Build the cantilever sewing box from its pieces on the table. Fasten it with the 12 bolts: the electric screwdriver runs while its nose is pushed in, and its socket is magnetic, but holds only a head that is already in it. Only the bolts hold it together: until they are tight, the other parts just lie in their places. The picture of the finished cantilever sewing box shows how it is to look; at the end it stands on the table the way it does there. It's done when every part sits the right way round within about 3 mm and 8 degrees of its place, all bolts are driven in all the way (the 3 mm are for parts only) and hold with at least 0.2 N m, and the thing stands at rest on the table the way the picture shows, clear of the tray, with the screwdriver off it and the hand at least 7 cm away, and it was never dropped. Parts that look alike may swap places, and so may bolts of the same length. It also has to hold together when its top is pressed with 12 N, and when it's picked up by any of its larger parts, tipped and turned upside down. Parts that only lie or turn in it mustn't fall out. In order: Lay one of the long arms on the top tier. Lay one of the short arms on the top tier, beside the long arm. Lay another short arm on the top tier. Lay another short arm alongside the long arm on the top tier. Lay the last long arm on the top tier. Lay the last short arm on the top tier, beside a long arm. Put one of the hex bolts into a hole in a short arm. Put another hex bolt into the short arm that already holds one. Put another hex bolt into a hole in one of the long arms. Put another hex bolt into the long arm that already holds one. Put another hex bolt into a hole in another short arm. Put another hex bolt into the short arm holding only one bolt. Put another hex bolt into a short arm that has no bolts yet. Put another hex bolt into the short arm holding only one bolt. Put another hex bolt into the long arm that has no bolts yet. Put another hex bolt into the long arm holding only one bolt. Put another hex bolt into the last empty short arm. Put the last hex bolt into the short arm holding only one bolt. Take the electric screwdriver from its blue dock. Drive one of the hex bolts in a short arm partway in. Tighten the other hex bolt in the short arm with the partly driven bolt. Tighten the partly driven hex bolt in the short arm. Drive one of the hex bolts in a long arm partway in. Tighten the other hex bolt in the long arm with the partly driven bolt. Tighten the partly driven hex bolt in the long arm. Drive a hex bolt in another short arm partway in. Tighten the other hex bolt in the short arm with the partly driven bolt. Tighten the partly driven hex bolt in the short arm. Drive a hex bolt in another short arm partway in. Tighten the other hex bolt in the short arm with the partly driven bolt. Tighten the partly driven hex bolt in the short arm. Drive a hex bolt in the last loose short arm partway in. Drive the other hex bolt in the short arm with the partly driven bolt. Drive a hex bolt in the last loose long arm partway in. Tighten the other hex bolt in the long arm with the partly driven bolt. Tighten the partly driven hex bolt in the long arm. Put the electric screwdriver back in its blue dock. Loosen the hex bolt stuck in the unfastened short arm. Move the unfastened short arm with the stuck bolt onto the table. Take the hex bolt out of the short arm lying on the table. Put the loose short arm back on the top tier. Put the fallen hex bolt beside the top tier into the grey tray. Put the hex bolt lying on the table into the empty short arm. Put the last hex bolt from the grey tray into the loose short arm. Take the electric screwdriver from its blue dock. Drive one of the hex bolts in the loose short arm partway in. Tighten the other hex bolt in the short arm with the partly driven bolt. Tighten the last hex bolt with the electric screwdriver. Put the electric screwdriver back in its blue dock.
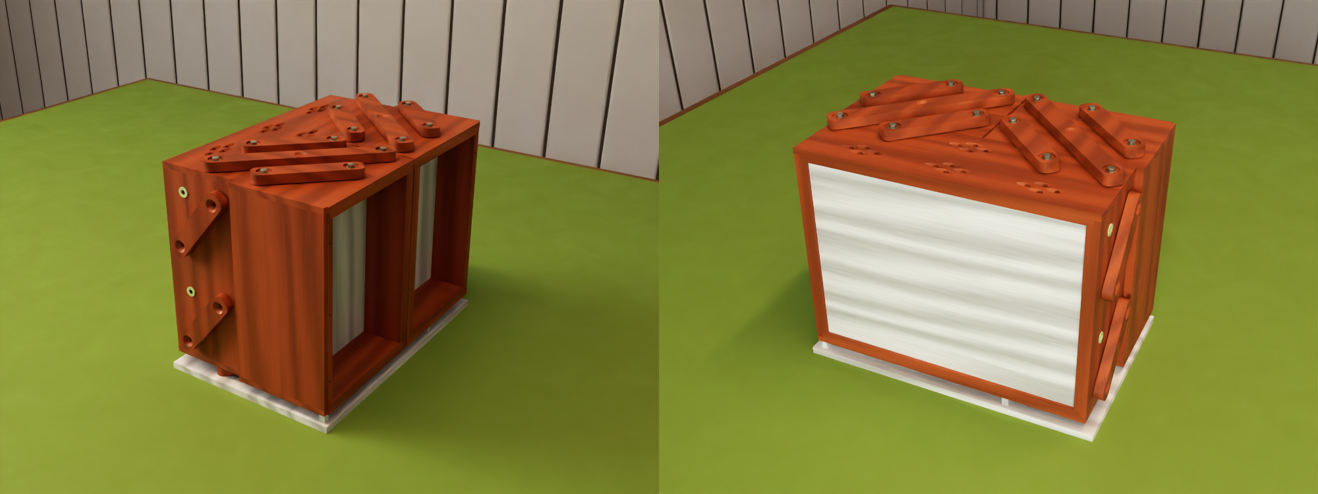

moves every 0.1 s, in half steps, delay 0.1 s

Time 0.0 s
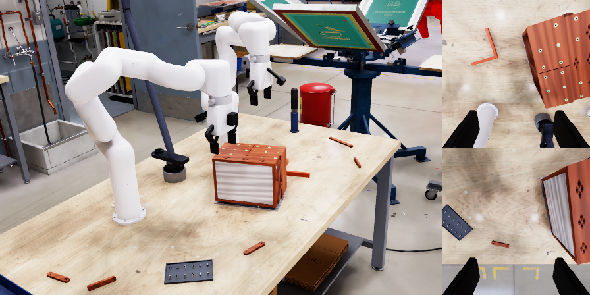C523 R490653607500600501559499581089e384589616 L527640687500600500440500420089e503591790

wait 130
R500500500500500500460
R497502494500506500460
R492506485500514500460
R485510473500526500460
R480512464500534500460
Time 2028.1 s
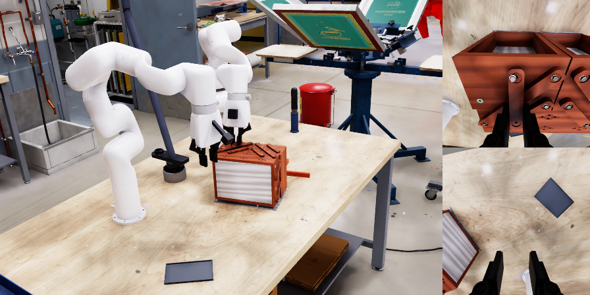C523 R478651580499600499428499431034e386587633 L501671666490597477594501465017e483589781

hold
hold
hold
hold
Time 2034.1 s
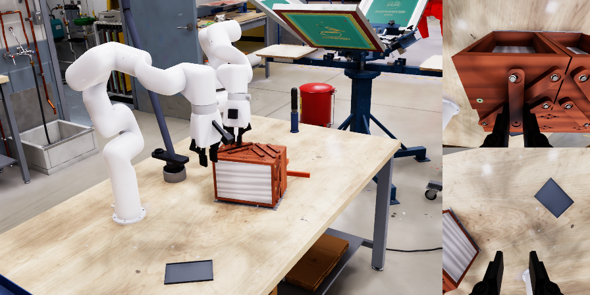C523 R478651580499600499428499431034e386587633 L501671666490597476594501465017e483589781

hold
L500498500
hold
hold
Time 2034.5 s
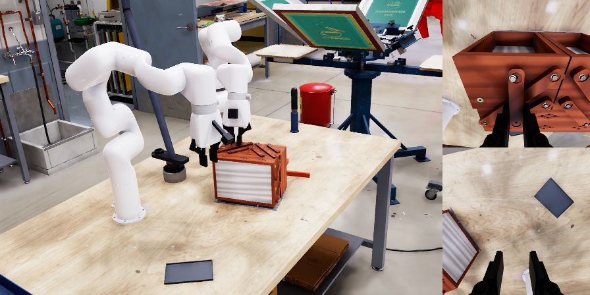C523 R478651580499600499428499431034e386587633 L501671666490597476594501465017e483589781

hold
hold
hold
hold
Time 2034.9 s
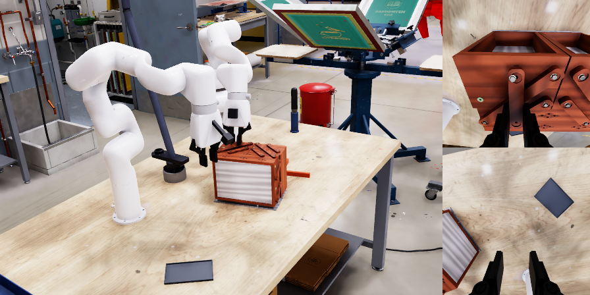C523 R478651580499600499428499431034e386587633 L501671666490597476594501465017e483589781

hold
hold
hold
hold
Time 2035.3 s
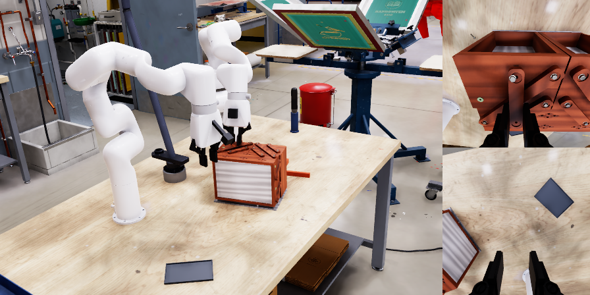C523 R478651580499600499428499431034e386587633 L501671666490597476594501465017e483589781

hold
hold
hold
hold
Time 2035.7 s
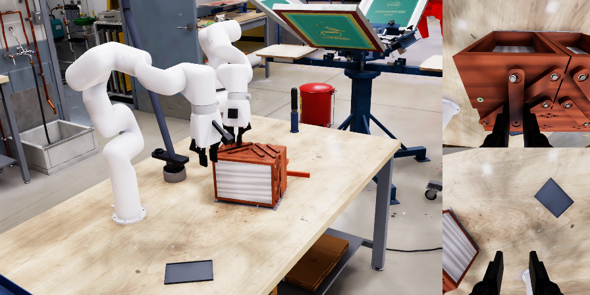C523 R478651580499600499428499431034e386587633 L501671666490597476594501465017e483589781

hold
hold
hold
hold
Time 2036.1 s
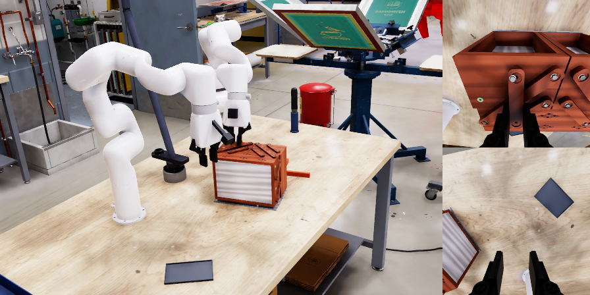C523 R478651580499600499428499431034e386587633 L501671666490597476594501465017e483589781

hold
hold
hold
hold
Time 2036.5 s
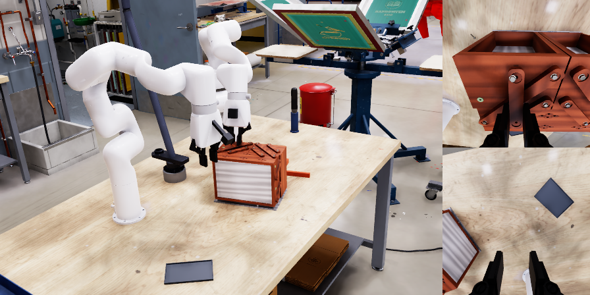C523 R478651580499600499428499431034e386587633 L501671666490597476594501465017e483589781

hold
L500498500
hold
L500496500
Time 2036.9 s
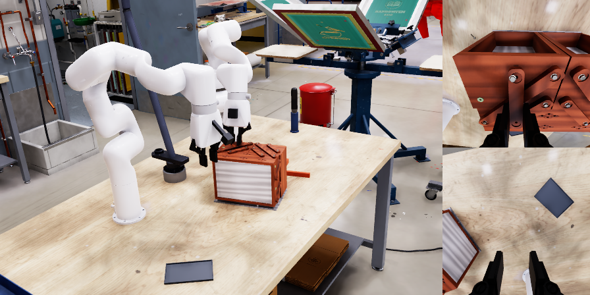C523 R478651580499600499428499431034e386587633 L501671666490597476594501465017e483589781

hold
hold
hold
hold
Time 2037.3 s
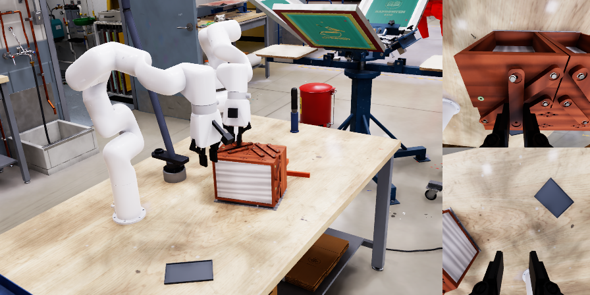C523 R478651580499600499428499431034e386587633 L501670666490597476594501465017e483589782

hold
hold
hold
hold
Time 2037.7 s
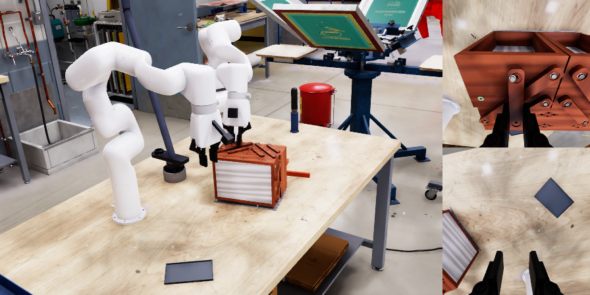C523 R478651580499600499428499431034e386587633 L501670666490597476594501465017e483589782

hold
hold
hold
hold
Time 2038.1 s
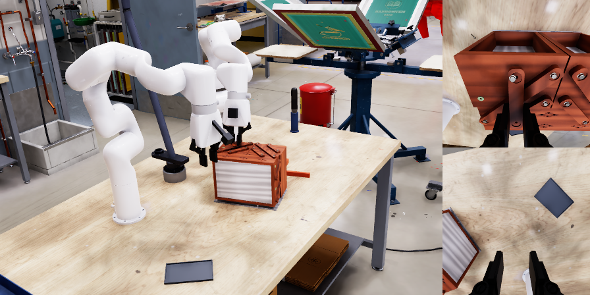C523 R478651580499600499428499431034e386587633 L501670666490597476594501465017e483589782

hold
hold
hold
hold
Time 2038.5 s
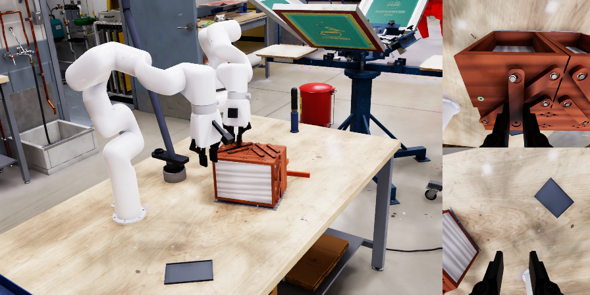C523 R478651580499600499428499431034e386587633 L501670666490597476594501465017e483589782

hold
hold
hold
hold
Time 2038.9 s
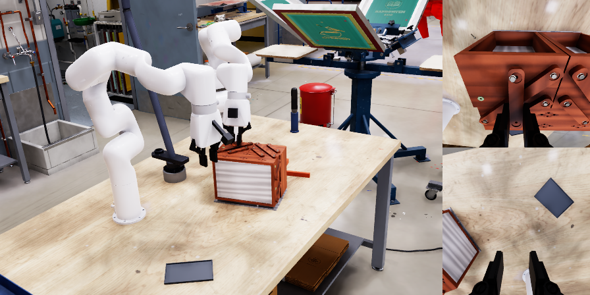C523 R478651580499600499428499431034e386587633 L501670666490597476594501465017e483589782

hold
hold
hold
hold
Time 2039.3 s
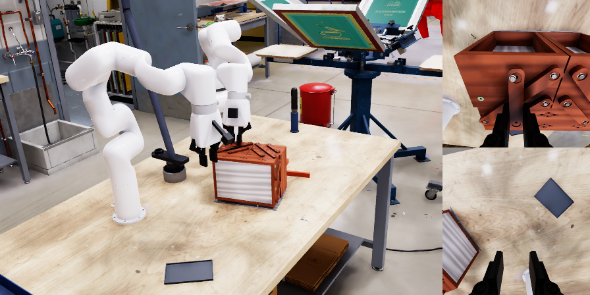C523 R478651580499600499428499431034e386587633 L501670666490597476594501465017e483589782

hold
L500498500
L500496500
hold
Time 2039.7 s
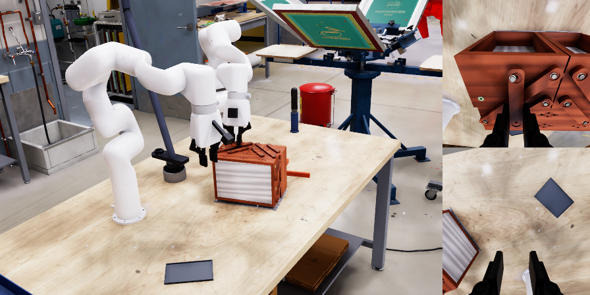C523 R478651580499600499428499431034e386587633 L501670666490597476594501465017e483589782

L500496500
hold
hold
hold
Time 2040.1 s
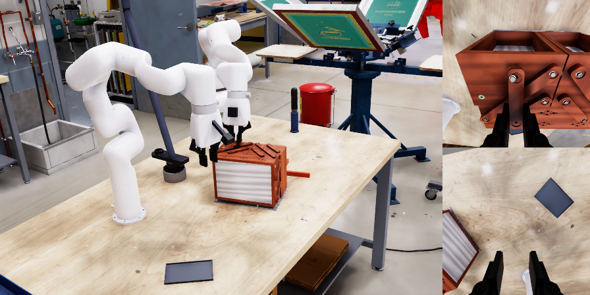C523 R478651580499600499428499431034e386587633 L501670666490597476594501465017e483589782

hold
hold
hold
hold
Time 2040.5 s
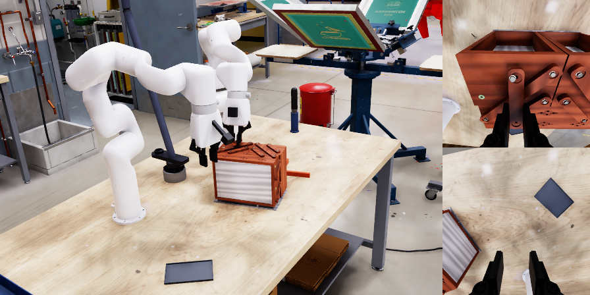C523 R478651580499600499428499431034e386587633 L501670666490597476594501465017e483589782

hold
hold
hold
hold
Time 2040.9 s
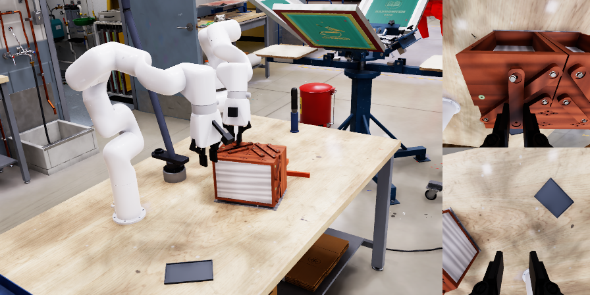C523 R478651580499600499428499431034e386587633 L501670666490597476594501465017e483589782

hold
hold
hold
hold
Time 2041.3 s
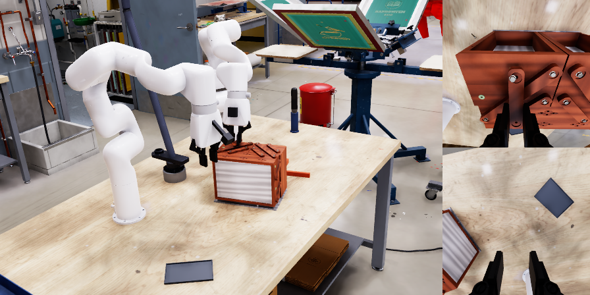C523 R478651580499600499428499431034e386587633 L501670666490597476594501465017e483589782

hold
hold
hold
hold
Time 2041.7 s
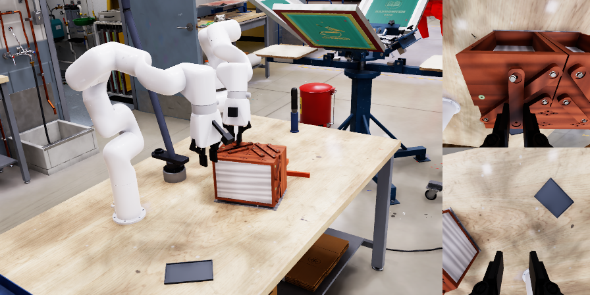C523 R478651580499600499428499431034e386587633 L501670666490597476594501465017e483589782

hold
hold
hold
hold
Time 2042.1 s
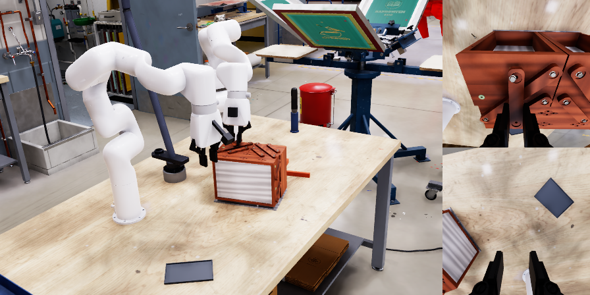C523 R478651580499600499428499431034e386587633 L501670666490597476594501465017e483589782

hold
hold
hold
hold
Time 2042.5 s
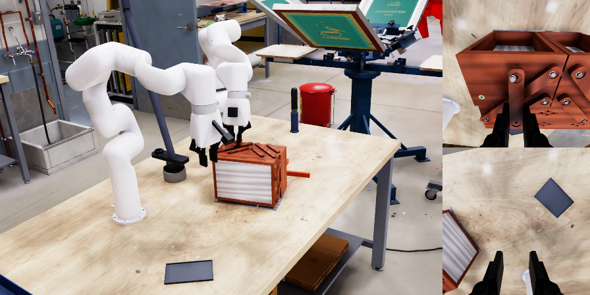C523 R478651580499600499428499431034e386587633 L501670666490597476594501465017e483589782

hold
hold
hold
hold
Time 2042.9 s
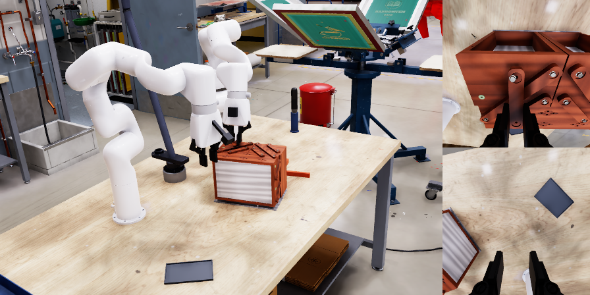C523 R478651580499600499428499431034e386587633 L501670666490597476594501465017e483589782

hold
hold
hold
hold
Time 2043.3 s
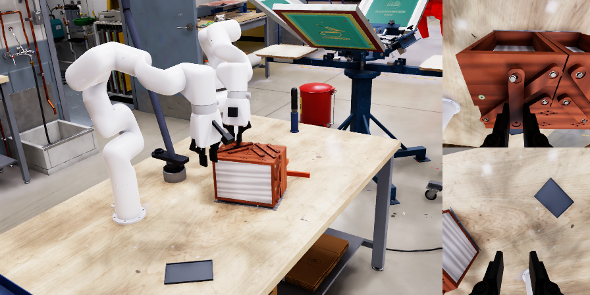C523 R478651580499600499428499431034e386587633 L501670666490597476594501465017e483589782

hold
hold
hold
hold
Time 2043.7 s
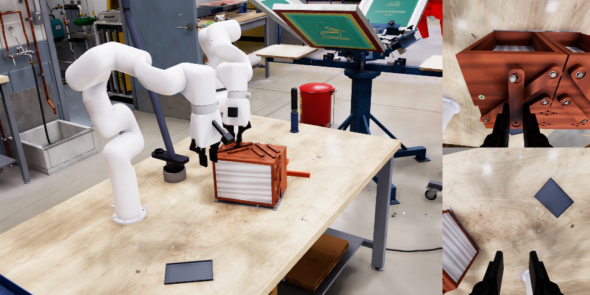C523 R478651580499600499428499431034e386587633 L501670666490597476594501465017e483589782

hold
hold
hold
hold
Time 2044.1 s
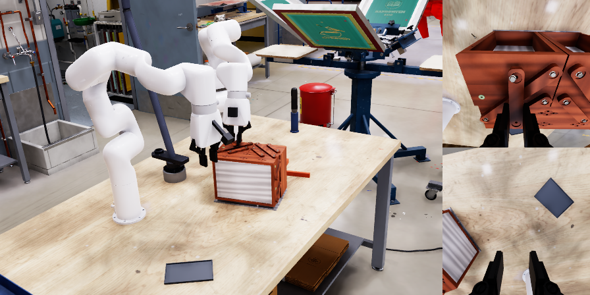C523 R478651580499600499428499431034e386587633 L501670666490597476594501465017e483589782

hold
hold
hold
hold
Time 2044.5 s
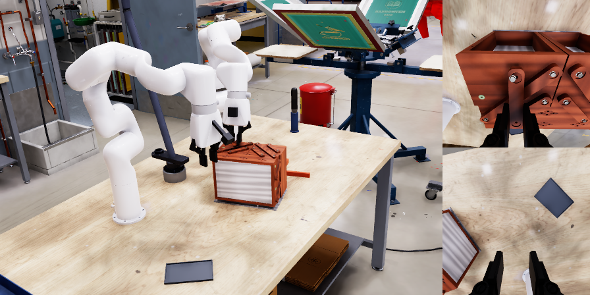C523 R478651580499600499428499431034e386587633 L501670666490597476594501465017e483589782

hold
hold
hold
hold
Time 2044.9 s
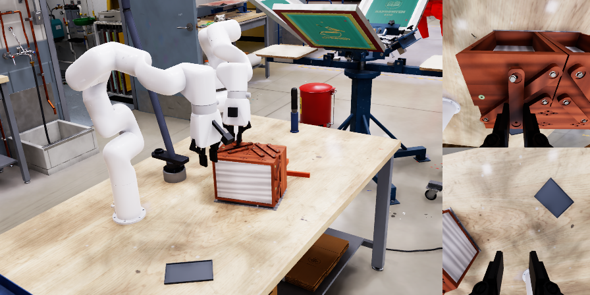C523 R478651580499600499428499431034e386587633 L501670666490597476594501465017e483589782

hold
hold
hold
hold
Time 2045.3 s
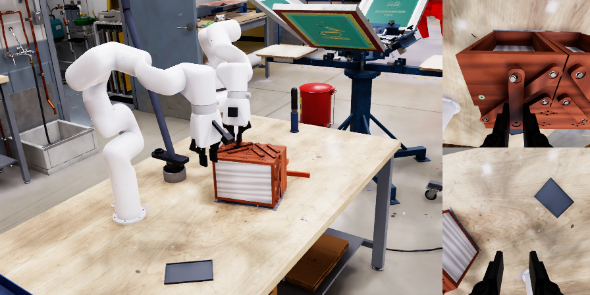C523 R478651580499600499428499431034e386587633 L501670666490597476594501465017e483589782

hold
hold
hold
hold
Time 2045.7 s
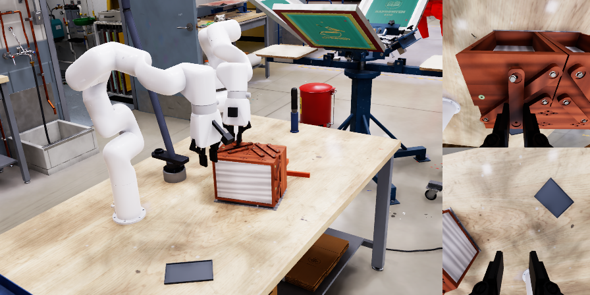C523 R478651580499600499428499431034e386587633 L501670666490597476594501465017e483589782

hold
hold
hold
hold
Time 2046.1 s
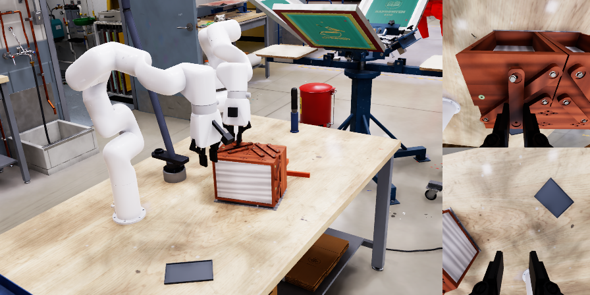C523 R478651580499600499428499431034e386587633 L501670666490597476594501465017e483589782

hold
hold
hold
hold
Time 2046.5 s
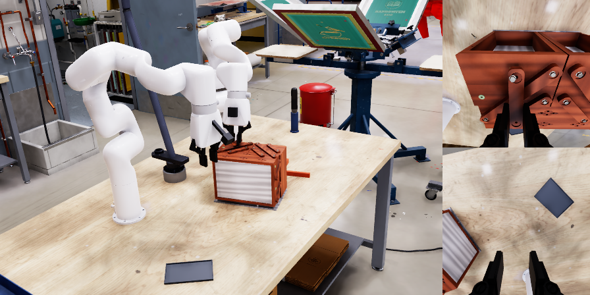C523 R478651580499600499428499431034e386587633 L501670666490597476594501465017e483589782

hold
hold
hold
hold
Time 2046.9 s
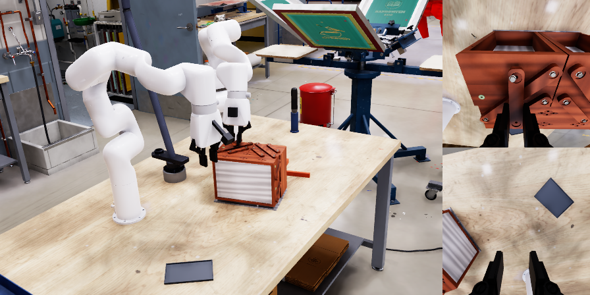C523 R478651580499600499428499431034e386587633 L501670666490597476594501465017e483589782

hold
hold
hold
L498500500502502500500
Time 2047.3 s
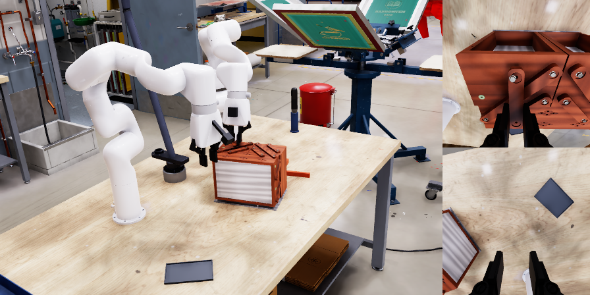C523 R478651580499600499428499431034e386587633 L501670666490597476594501465017e483589782

L492498503504508498500
L485498508506514497500
L481498508506518497500
L483500510508518497500
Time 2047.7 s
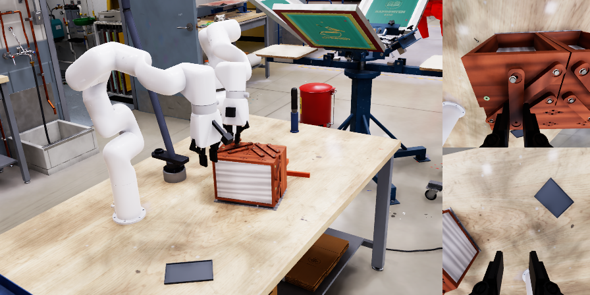C523 R478651580499600499428499431034e386587633 L499669667490597480591501459017e483589782

L483502510508518495500
L481502510506518495500
L481502508506518497500
L483502510506516497500
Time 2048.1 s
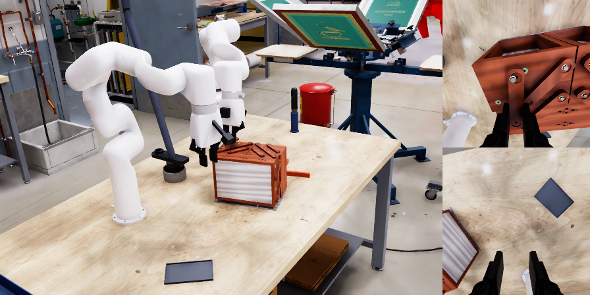C523 R478651580499600499428499431034e386587633 L495670668491598485585500447017e484589781

L483504510508516495500
L481506510508518495500
L483506508506516495500
L487506507504514498500
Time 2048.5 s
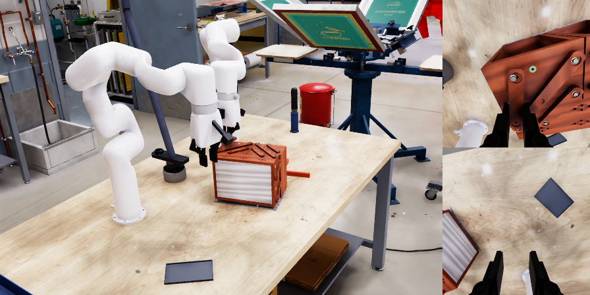C523 R478651580499600499428499431034e386587633 L491671670492599491578501437017e484589780

L492502505502508498500
hold
hold
hold
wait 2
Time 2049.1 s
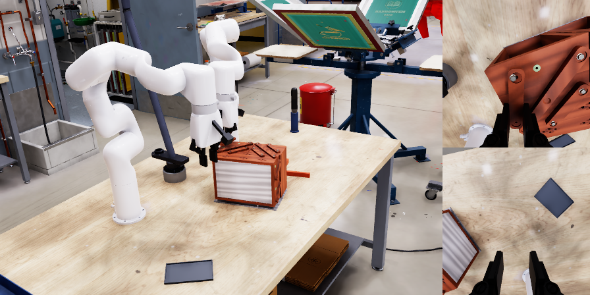C523 R478651580499600499428499431034e386587633 L490671671493599492575500434017e484588780

hold
hold
hold
hold
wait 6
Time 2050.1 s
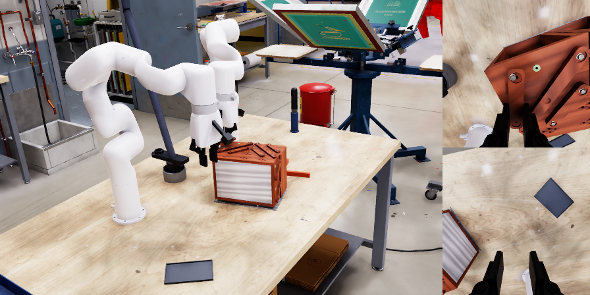C523 R478651580499600499428499431034e386587633 L490671671493599492575500434017e484588780

hold
hold
hold
hold
hold
